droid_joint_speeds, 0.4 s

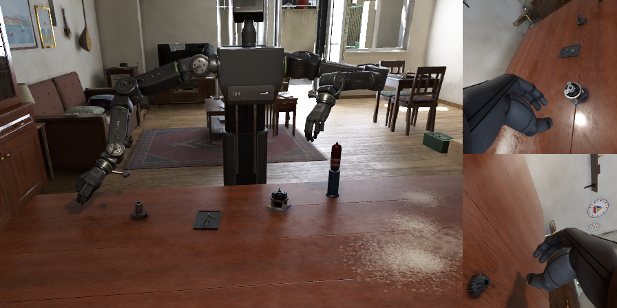R joints 9 77 -48 80 -24 -28 92, 457 -624 46, 22 -52 -83, 95 -9 31, 26, tips 13 20 105, 20 59 105, 5 58 106, -8 34 56, -18 33 50. L joints 69 67 -73 128 72 -57 17, 445 170 238, 0 1 -100, -70 71 0, 20, tips 13 -23 104, 20 -55 106, 5 -56 105, -8 -34 56, -18 -32 50. Torso joints 749. Base. Camera 1563 -198 582, -94 7 -33, 8 100 -1

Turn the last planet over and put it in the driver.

[0.08, 0.09, -0.03, 0.20, 0.82, -0.22, -0.13, 0.68, 0.000, 0.000, 0.000, 0.000, 0.000, 0.000, 0.000, 0.000, 0.000, 0.000, 0.000, 0.000, 0.000, 0.000, 0.000, 0.00, 0.00, 0.00, 0.00, 0.00, 0.00, 0.00, 0.75, 0.000, 0.000, 0.000, 0.000, 0.000, 0.000, 0.000, 0.000, 0.000, 0.000, 0.000, 0.000, 0.000, 0.000, 0.000, 0.000, 0.000, 0.000, 0.000]
